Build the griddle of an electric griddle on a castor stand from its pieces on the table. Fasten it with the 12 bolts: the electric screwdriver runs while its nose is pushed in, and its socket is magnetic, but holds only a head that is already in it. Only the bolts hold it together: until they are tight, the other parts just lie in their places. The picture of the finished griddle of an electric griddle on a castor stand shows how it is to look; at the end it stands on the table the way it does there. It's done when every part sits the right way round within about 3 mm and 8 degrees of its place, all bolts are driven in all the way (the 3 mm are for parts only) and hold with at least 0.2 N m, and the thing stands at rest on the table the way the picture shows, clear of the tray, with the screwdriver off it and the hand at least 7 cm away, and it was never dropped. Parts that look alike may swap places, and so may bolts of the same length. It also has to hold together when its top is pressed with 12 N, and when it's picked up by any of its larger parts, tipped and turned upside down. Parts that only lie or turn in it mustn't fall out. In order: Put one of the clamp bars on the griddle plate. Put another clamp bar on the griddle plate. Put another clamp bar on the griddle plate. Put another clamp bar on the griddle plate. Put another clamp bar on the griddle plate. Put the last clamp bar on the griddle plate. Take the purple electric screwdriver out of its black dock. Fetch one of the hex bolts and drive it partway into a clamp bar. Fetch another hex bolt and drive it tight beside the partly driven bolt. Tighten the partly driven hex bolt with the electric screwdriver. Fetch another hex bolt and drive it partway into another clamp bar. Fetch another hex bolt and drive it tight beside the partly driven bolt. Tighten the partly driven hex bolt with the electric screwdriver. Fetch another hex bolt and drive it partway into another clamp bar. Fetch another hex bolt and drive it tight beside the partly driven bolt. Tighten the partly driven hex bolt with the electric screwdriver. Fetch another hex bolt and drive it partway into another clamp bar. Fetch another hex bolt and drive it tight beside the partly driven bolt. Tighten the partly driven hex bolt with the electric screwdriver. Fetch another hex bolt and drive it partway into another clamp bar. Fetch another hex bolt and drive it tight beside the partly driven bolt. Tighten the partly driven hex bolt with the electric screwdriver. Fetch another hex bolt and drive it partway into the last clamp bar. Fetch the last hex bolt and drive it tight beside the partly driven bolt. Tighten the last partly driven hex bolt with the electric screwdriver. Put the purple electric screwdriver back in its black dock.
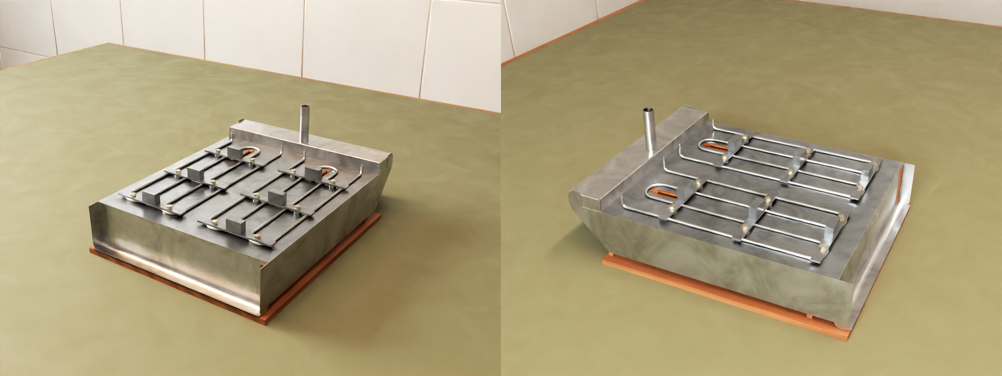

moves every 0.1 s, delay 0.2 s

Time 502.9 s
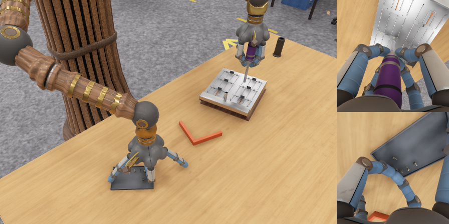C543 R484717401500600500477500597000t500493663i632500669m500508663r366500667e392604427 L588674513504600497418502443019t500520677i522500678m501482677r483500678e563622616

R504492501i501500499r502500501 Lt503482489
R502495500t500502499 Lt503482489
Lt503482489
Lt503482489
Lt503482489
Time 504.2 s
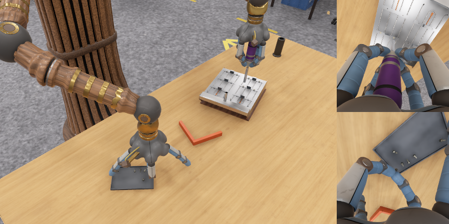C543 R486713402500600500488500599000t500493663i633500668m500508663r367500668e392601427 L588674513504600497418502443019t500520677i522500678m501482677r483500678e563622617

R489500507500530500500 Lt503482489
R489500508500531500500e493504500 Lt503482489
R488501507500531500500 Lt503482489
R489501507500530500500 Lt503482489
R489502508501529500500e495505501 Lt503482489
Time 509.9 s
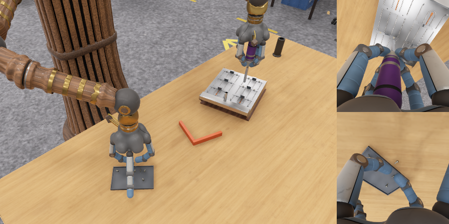C543 R470713410499600500600501503013t500484663i645500658m500516663r354500658e373606426 L588673513504600497418502443019t500520677i522500678m501482677r483501678e563622616

Lt503482489e510477501
Lt503482489e510476501
Lt503482489e508477500
Lt503482489e505484499
Lt503482489
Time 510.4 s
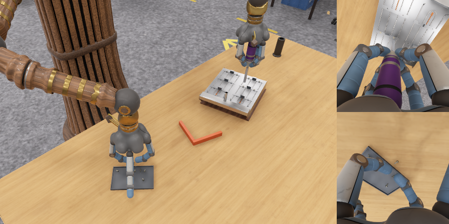C543 R470713410499600500600501503013t500484663i645500658m500516663r354500658e373606426 L588674513504600497418502443019t500520677i522500678m501482677r483500678e567614618

Lt503482489
Lt503482489
Lt503482489
Lt503482489
Lt503482489
Lt503482489
Lt503482489
Lt503482489
Lt503482489
R499499500500499500500 Lt503482489
R498498499500495500500 L498494500t503482489
R496498498500489500500 L495489499499499500500t503482489
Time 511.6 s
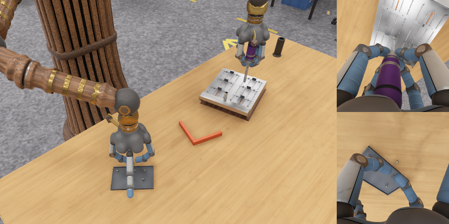C543 R470713410499600500600501503013t500484663i645500658m500516663r354500658e373606426 L588673513504600497418502443019t500520677i522500678m501482677r483500678e568610619

R493497495500479499500 L489481497498499500500t503482489
R491495491500471499500e498492498 L483475494496499500500t503482489e502494499
R489494489500466500500 L477474489494499499500t503482489
R488494489500463500500 L472477485493499499500t503482489
R488496490500462500500e498492498 L465484482491499500500t503482489e498509496
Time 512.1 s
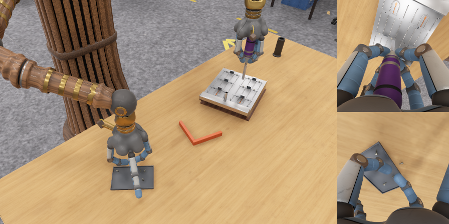C543 R468712408500600500594500533013t500484663i645500658m500516663r354500658e371604426 L584667512504600493418500442019t500520677i522500678m501482677r483500678e569608620

R489495489500462500500 L461490481490498500500t503482489
R490494489500464500500 L459497480489498500500t503482489e494519497
R490494490500465500500 L457502479488498500500t503482489
R489495489500464500500e499492499 L459506479489499500500t503482489e491524495
R489495488500463500500 L461508480490499501500t503482489
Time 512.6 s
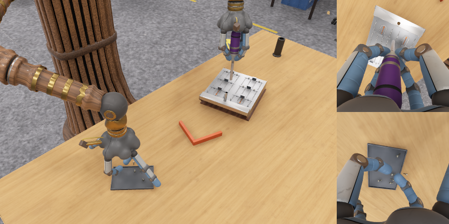C543 R462710401500600500549500587013t500484663i645500658m500516663r354500658e368599424 L565660501506597477420491441019t500520677i522500678m501482677r483500678e567614619

R489496489500462500500 L464508482490499501500t503482489e489523494
R489496490500462500500 L465509483490499500500t503482489
R490495490499465500500e499495499 L465510482490499500500t503482489e487525494
R491495491499469500500 L463512481489499500500t503482489m503522486
R493496494500477500500 L463512481489498500500t503482489e483528492
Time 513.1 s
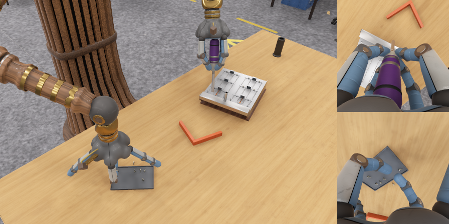C543 R456708395499600501480499598013t500484663i645500658m500516663r354500658e365595424 L544664489507591459422479441019t500520677i522500678m501482677r483500678e561627617

R495497497500485500500 L462514480490498501500t503482489r517498490
R498498499500493500500 L462515480489499501500t503482489e480529492
L463516480489499500500t503482489
L463517480489499500500t503482489e475530492
L462518480490499500500t503482489
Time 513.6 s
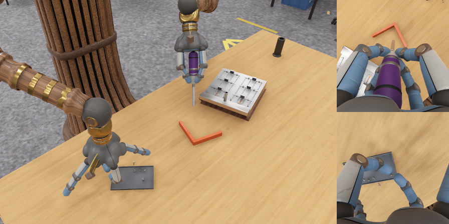C543 R453707392499600500444500583013t500484663i645500658m500516663r354500658e363593424 L524672477507581442424467444019t500520677i521500678m501481677r483500678e551642613

L464518482490499500500t503482489e472528494
L465517482490499501500t503482489
L465518482490499501500t503482489e468527496
L463520481489499500500t503482489e466527495
L463521480489499500500t503482489
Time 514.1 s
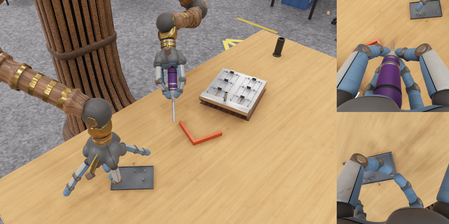C543 R453707392499600500445499583013t500484663i645500658m500516663r354500658e363593424 L504682465508569428425456450019t500520677i521500678m501481677r483500678e536659609

L463522481489500501500t503482489e462526497
L463522482489500501500t503482489
L463523483490499501500t503482489e457522498
L465523484491499501500t503482489
L470522485491500500500t503483489
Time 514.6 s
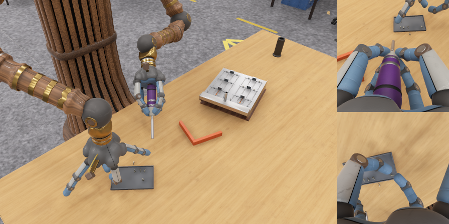C543 R453707392499600500445499583013t500484663i645500658m500516663r354500658e363593424 L483693453507554416427446459019t500520677i521500678m501481677r483500678e515673608

L478520489493500500500t503483489e461515501
L486517494495500500500t503482489e463513503
L494512498t503483490
L499506501t503483490i467502476e484505501
L501502502t503483490
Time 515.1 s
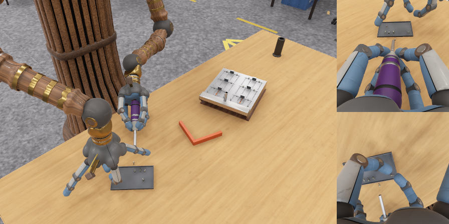C543 R453707392499600500445499583013t500484663i645500658m500516663r354500658e363593424 L468704445508542410428440466019t500520677i521500678m501481677r483500678e493682609

Lt503483489
Lt503483489
Lt503483489
Lt503483490
Lt503483490
Lt503483490
Lt503483490
Lt503483489
Lt503483489
Lt503483490
Lt503483490
Lt503483490
Lt503483490
Lt503483490
Lt503483489m504523485
Lt503483489
L500499501500499502500t503483490
L499499501500497505500t503483490e484503499
L498499500500495509500t503483490
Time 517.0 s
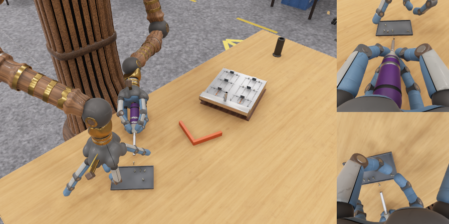C543 R453707392499600500445499583013t500484663i645500658m500516663r354500658e363593424 L468706444508541409428440466019t500520677i521500678m501481677r483500678e489684609

L497499498500493513500t503483490
L499500497500491515500t503483490
L499500498499491516500t503483490
L498500498499492515500t503483490
L499500498499493513500t503483490
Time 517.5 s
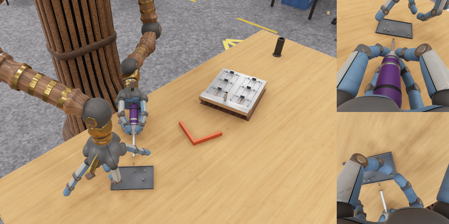C543 R453707392499600500445499583013t500484663i645500658m500516663r354500658e363593424 L468707443509543410445427460019t500520677i521500678m501481677r483500678e477686609

L499500498500495509500t503483490
L499501499t503483490
L499501500t503483490i466502476
L500501500t503483490
L500500500t503483490
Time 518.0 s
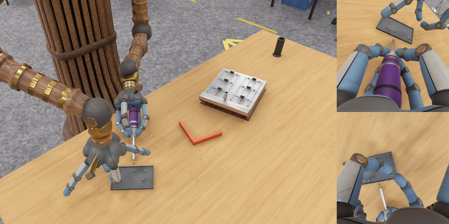C543 R453707392499600500445499583013t500484663i645500658m500516663r354500658e363593424 L467708440510544411465418455019t500520677i521500678m501481677r483500678e466687607

L500500500t503483490
L500500500500499500500t503483490
L500499499t503483489
L500499499t503483490
L500499500t503483490
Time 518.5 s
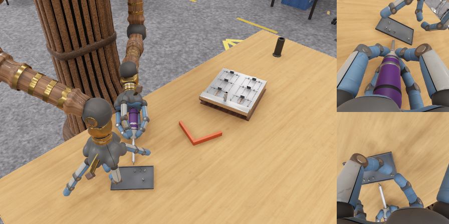C543 R453707392499600500445499583013t500484663i645500658m500516663r354500658e363593424 L467708439510543410465417456019t500520677i521500678m501482677r483500678e459687606

L500499500t503483490
L500499499t503483490
L500499499t503483490
Lt503483489
L500499501t503483490
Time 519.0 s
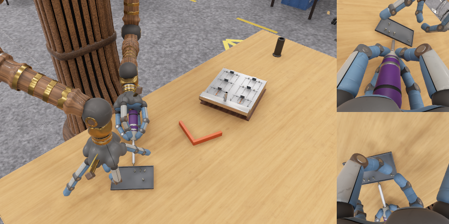C543 R453707392499600500445499583013t500484663i645500658m500516663r354500658e363593424 L467709437510543410465417456019t500520677i521501678m501482677r483500678e452686604

Lt503483490e487498495
L500499501t503483490m503523486
L499499501t503483490e484498494
L499499501501502497500t503483490
L499500502501505491500t503483489m503523485
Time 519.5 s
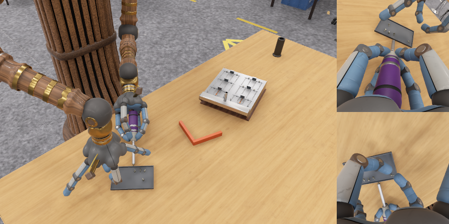C543 R453707392499600500445499583013t500484663i645500658m500516663r354500658e363593424 L467709436510543410465417456019t500520677i521500678m501481677r483500678e448686603

Lt503483489e496499497
L500499501501498504500t503483489
L499498501501494512500t503483490e467493490
L499498501500493514500t503483490e460490487
Lt503483490e470492489
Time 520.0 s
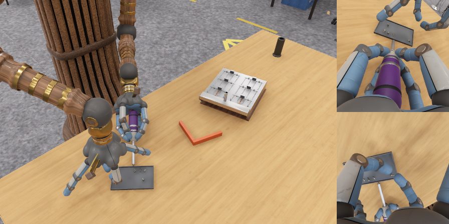C543 R453707392499600500445499583013t500484663i645500658m500516663r354500658e363593424 L467708436510543410460419457019t500520677i521500678m501481677r483500678e445685602

L499500501501502497500t503483489
L500500502501504492500t503483489
L500499503501503495500t503483490
L499497505t503483490
L499495507t503483490
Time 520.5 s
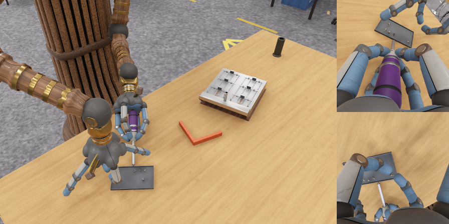C543 R453707392499600500445499583013t500484663i645500658m500516663r354500658e363593424 L467708436510544411467417456019t500520677i521500678m501481677r483500678e437683601

L498494509t503483490
L500494510t503483490
L500495511t503483490
L500496511t503483490
L499496509t503483490
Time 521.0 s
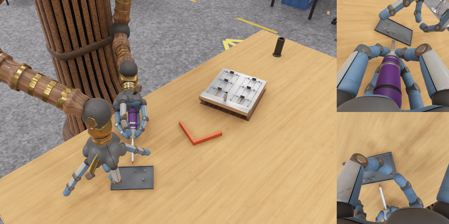C543 R453707392499600500445499583013t500484663i645500658m500516663r354500658e363593424 L467707439510544411465418456019t500520677i521500678m501481677r483500678e438684604

L500496507t503483490e502500504
L500498505t503483490
Lt503483490
L500499503t503483490r518499490
Lt503483490
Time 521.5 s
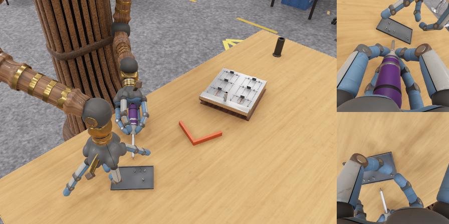C543 R453707392499600500445499583013t500484663i645500658m500516663r354500658e363593424 L467706442510544411465418456019t500520677i521500678m501481677r483500678e438684607

Lt503483490
Lt503483490
Lt503483490m502523485
Lt503483490
Lt503483489
Lt503483490
Lt503483490
Lt503483490
Lt503483490
Lt503483490
Lt503483490
Lt503483489r518499489
Lt503483489
Lt503483490
Lt503483490
Lt503483490
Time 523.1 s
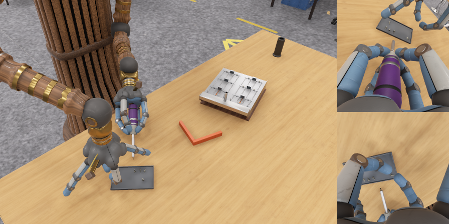C543 R453707392499600500445499583013t500484663i645500658m500516663r354500658e363593424 L467706442510544411465418455019t500520677i521500678m500481677r483500678e438684607

Lt503483490
Lt503483490i466501476
Lt503483490
Lt503483490
Lt503483489
Lt503483489
Lt503483489
Lt503483489i466502475
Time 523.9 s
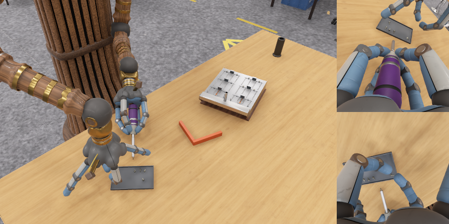C543 R453707392499600500445499583013t500484663i645500658m500516663r354500658e363593424 L467706442510544411465418455019t500520677i521500678m500481677r483500678e438684607

Lt503483489
Lt503483490i466502476m503524485
Lt503483490
Lt503483490
Lt503483490
Lt503483489
Lt503483489
Lt503483489
Lt503483490
Lt503483490
Lt503483490
Lt503483489
Lt503483489
Lt503483489
Lt503483490
Lt503483490
Lt503483490
Lt503483489
Lt503483489
Lt503483489m503524484
Lt503483489
Lt503483490
Lt503483490
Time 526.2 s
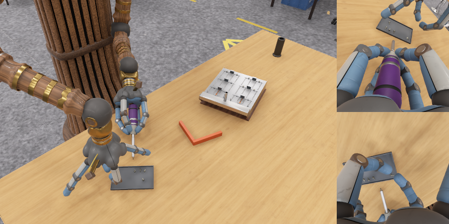C543 R453707392499600500445499583013t500484663i645500658m500516663r354500658e363593424 L467706442510544411465418455019t500520677i521500678m500481677r483500678e438684607

Lt503483490
Lt503483489r518498489
Lt503483489
Lt503483489
L500498502t503483490
R501499501500504500500 L504494505501500499500t503483490
R502499501500511500500 L509490510503501499500t503483490
R504499502500520500500e505502500 L514486516505501498500t503483490
R506499503499528500500 L520482521507502497500t503483490
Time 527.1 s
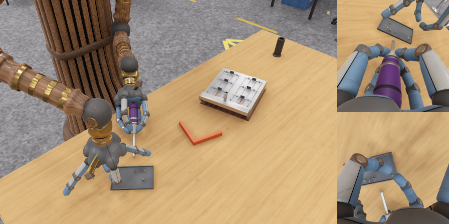C543 R453707392499600500449499586013t500484663i645500658m500516663r354500658e364593424 L468705443510545411464418455019t500520677i521500678m500481677r483500678e438684607

R507499503499534500500 L524477525509503496500t503483490
R507500503500537500500e508506501 L529475527511503496500t503483489
R507501502500537500500 L529476526511503496500t503483489
R507501503500537500500e508506500 L529478525510503497500t503483490
R507502504500537500500 L529479526510503497500t503483490e555506497
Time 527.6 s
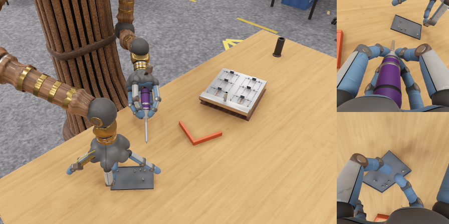C543 R456707392499600500506500600013t500484663i645500658m500516663r354500658e366595424 L481694455510557419457429445019t500520677i521500678m500481677r483500678e443685608

R508500503499537500500 L530478528511503496500t503483490
R508500503499537500500 L532477530512504496500t503483490
R507501504500537500500e508507501 L534479531512505497500t503483490e577494498
R507500502500537500500 L535480530512505497500t503483490
R507500502500537500500 L534482529512505497500t503483490e569486497
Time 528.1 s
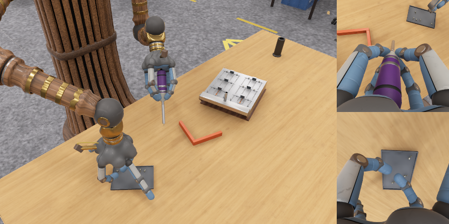C543 R461709393499600500570500571013t500484663i645500658m500516663r354500658e369598424 L497684469510571430448444436019t500520677i521500678m500481677r483500678e468687607

R507501503500537500500 L535482530513505497500t503483490i467502476
R507501503500538500500e509506501 L537483532513505497500t503483489e560480498
R507500503500539500500 L537483534513506498500t503483490
R507500503499540500500 L537485535514506498500t503483490i466502476e550478500
R508501504499539500500 L535487532513506498500t503483490
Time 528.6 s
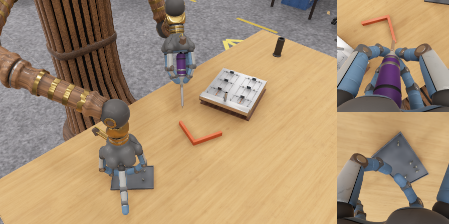C543 R465710394499600500600501506013t500484663i645500658m500516663r354500658e372601425 L516675485509584446439462431019t500520677i521500678m501481677r483500678e499680606

R508501503500538500500e510507502 L534490531513506498500t503483489i467502476e541480502
R508501503500537500500 L535492531513506499500t503483489r518499489e546475509
R507500503500537500500 L537493532513507499500t503483489e556464519
R507500503500537500500 L537495533513507499500t503483490e560456526
R507500503499536500500 L536497532513506499500t503483490e558451528
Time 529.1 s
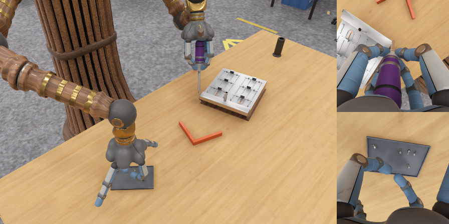C543 R469711395499600500578501437013t500484663i645500658m500516663r354500658e376604425 L535670502507594466430480432019t500520677i521500678m501481677r483500678e521669608

R508501504499536499500 L534497531512506500500t503483490e553447528
R507501503500536499500 L533497530512506501500t503483489e549443527
R507501502500537500500 L533499530512506501500t503483489e542443525
R507500501500537500500 L532501527511505501500t503483489e533447521
R506501502500535500500 L524503521508504501500t503483489e524457515
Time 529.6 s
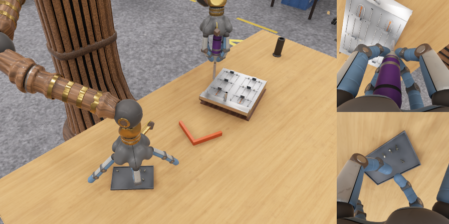C543 R473711396500600500518500402013t500484663i645500658m500516663r354500658e379608427 L554670519506599487421496439019t500520677i521500678m501481677r483500678e550644623

R505501502499532500500 L515504515505503501500t503483490e516468511
R504501502499523500500 L507504508t503483490e510478506
R502499501500515499500 L502502503t503483490e507486502
R500499501500507499500 L500500501t503483489
R499499501500502500500 Lt503483489
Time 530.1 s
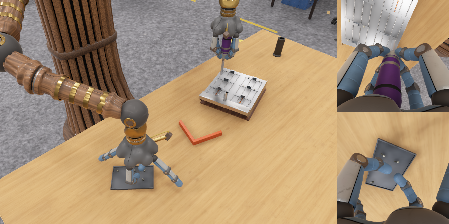C543 R477712396499600500462500407013t500484663i645500658m500516663r354500658e382610428 L563673527504600497418502443019t500520677i521500678m501481677r483500678e562623632

L499498501t503483489
Lt503483490
Lt503483490
Lt503483490
R499499500 Lt503483489
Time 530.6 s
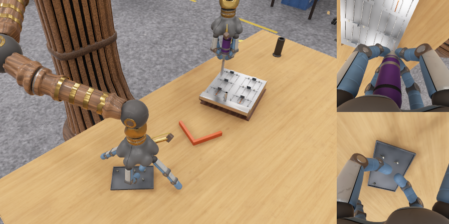C543 R477712396499600500459500409013t500484663i645500658m500516663r354500658e382611428 L564673527504600497418502443019t500520677i521500678m501481677r483500678e562622632

Lt503483489
Lt503483489
Lt503483490
Lt503483490
L500500500t503483490
L500502499t503483490
L500503498t503483489
L499503498t503483489
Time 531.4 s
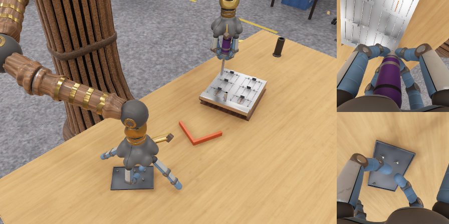C543 R477712396499600500459500409013t500484663i645500658m500516663r354500658e382611428 L564674527504600497418502443019t500520677i521500678m501481677r483500678e562622632

L499502499t503483490
L499500500t503483490
L499499501t503483490
L498499501t503483490
L498499501t503483490
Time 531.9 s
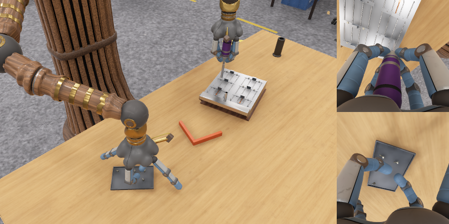C543 R477712396499600500459500409013t500484663i645500658m500516663r354500658e382611428 L564676526504600497418502443019t500520677i521500678m501481677r483500678e562623631

L499499502t503483490
L499499501t503483490
Lt503483490
Lt503483490
L500498500t503483490
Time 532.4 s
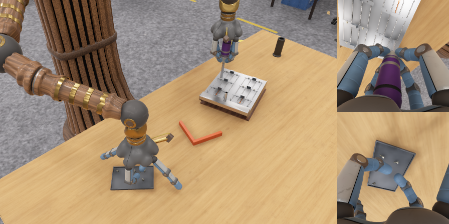C543 R477712396499600500459500409013t500484663i645500658m500516663r354500658e382611428 L564677526504600497418501443019t500520677i521500678m501481677r483500678e562623632

Lt503483490
L501498501t503483490
L500498502t503483490
L498498502t503483490
Lt503483490e501497498
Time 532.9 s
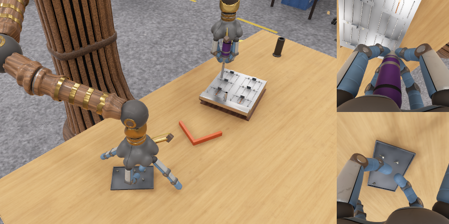C543 R477712396499600500459500409013t500484663i645500658m500516663r354500658e382611428 L564677526504600497418502443019t500520677i521500678m501481677r483500678e562623631

Lt503483490
L499498500t503483490
L499499500t503483490
Lt503483490
Lt503483490
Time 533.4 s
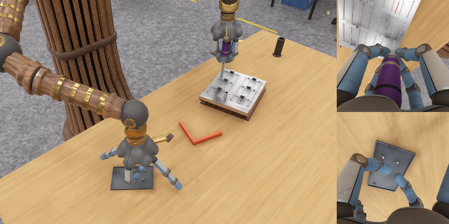C543 R477712396499600500459500409013t500484663i645500658m500516663r354500658e382611428 L564677526504600497418502443019t500520677i521500678m501481677r483500678e562623632

Lt503483490
Lt503483490i467502477
L499498501t503483490
Lt503483490
L498499501t503483489
Lt503483489
L499499501t503483490
L499499501t503483490
Lt503483490i467502476
Lt503483490
L498499500t503483490i467502477
L498499499t503483490
L499499499t503483490
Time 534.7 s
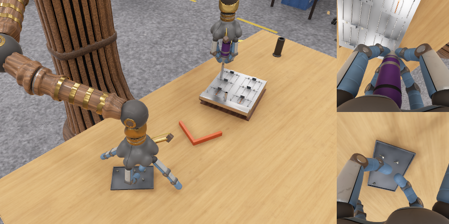C543 R477712396499600500459500409013t500484663i645500658m500516663r354500658e382611428 L563677526504600497418502443019t500520677i521500678m501481677r483500678e562623632

L501499500t503483490i467502476
L501499502t503483490
L500499504t503483490
L498499503t503483490i467502477
L497499502t503483490
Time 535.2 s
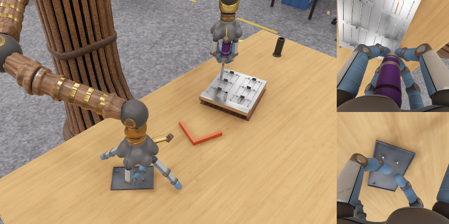C543 R477712396499600500459500409013t500484663i645500658m500516663r354500658e382611428 L564677526504600497418502443019t500520677i521500678m501481677r483500678e562623632

L498499500t503483490
L499499499t503483490
L501499499t503483490
L501500500t503483490i467501477
L500500502t503483490
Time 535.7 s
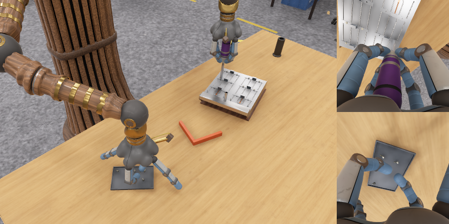C543 R477712396499600500459500409013t500484663i645500658m500516663r354500658e382611428 L563677526504600496418502443019t500520677i522501678m501481677r483500678e561624632

L499501503t503483489i467501476
L498503502t503483490i467501477
L498504501t503483490
L498503500t503483490
L499503500t503483490
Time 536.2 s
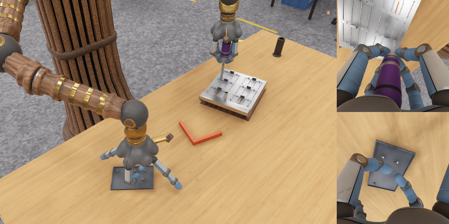C543 R477712396499600500459500409013t500484663i645500658m500516663r354500658e382611428 L564678526504600496418501443019t500520677i522500678m501481677r483500678e561624632

Lt503483490
L500502501t503483490i467501476
L499502502t503483489
Lt503483490
Lt503483490i467501477
